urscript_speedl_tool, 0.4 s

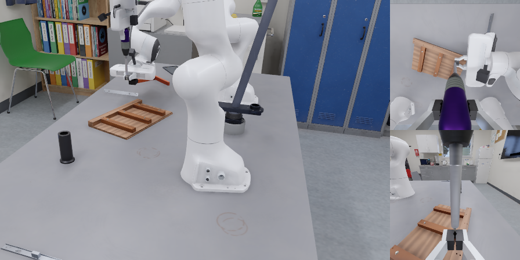R -268 487 1489, -19 7 -98, -98 1 19, 2. L -271 305 1480, 2 100 -1, 19 0 98, 35. Camera 632, 2 44 90, 100 -5 0

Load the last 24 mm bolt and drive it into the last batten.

speedl(in_tool([0.001, -0.001, 0.000, 0.00, -0.02, 0.00]), a=5) # right
rq_move(244) # right
speedl(in_tool([-0.003, 0.004, 0.015, 0.00, 0.00, 0.00]), a=5) # left
rq_move(254) # left
